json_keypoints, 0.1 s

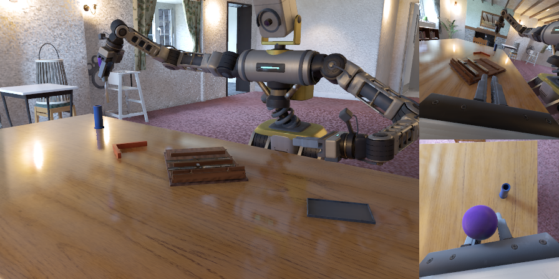R 355 -663 1027, 10 -46 -88, -97 -25 2, 29. L 400 252 889, 0 -100 -9, -100 0 0, 10. Base. Camera 1312 636 1151, -77 -59 -26, -61 79 0
{"right": {"points": [342.3, -607.6, 1132.3, 378.2, -657.1, 1026.1, 330.8, -669.4, 1027.1]}, "left": {"points": [400.0, 371.1, 899.2, 385.5, 251.5, 889.0, 415.5, 251.6, 888.9]}, "base": [0.0, 0.0, 0.000]}

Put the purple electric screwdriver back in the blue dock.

{"right": {"points": [330.8, -649.5, 1134.5, 349.3, -706.9, 1030.3, 329.6, -710.4, 1030.6]}, "left": {"points": [399.8, 371.2, 899.1, 385.3, 251.6, 889.0, 415.3, 251.7, 889.0]}}
